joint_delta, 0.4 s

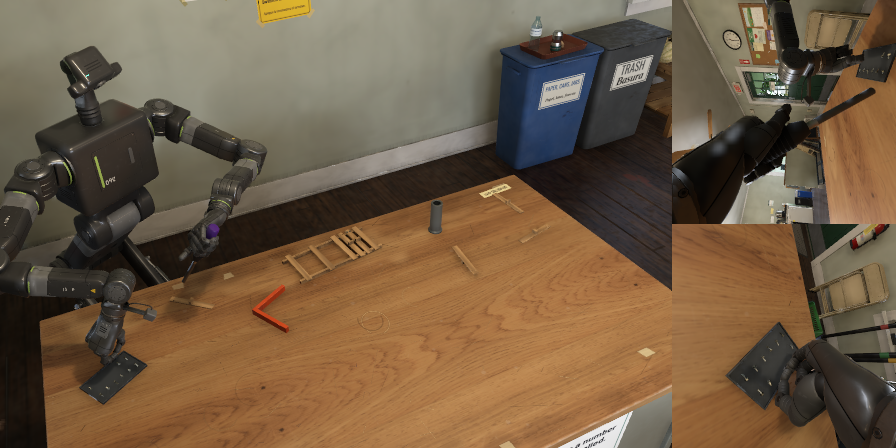R joints 77 57 -91 97 67 -101 118, 421 -368 812, -29 21 -94, 12 -96 -25, 0, tips 18 40 106, 19 52 108, 7 45 62, -10 43 56, -22 42 51. L joints 72 19 -67 88 -103 27 122, 578 -120 1025, 70 -44 -55, 27 89 -37, 0, tips 64 -97 79, 21 -34 81, 5 -28 68, -11 -27 64, -29 -45 75. Torso joints 272. Base. Camera 1560 -864 2001, -49 64 -59, 81 58 -5

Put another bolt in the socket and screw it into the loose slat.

R503490515456556528303500t502515491i503485488m500500500r500500500l501499501 L502500500501500503503500t501501501i500500496m500499497r500499497l500500499 B500500500
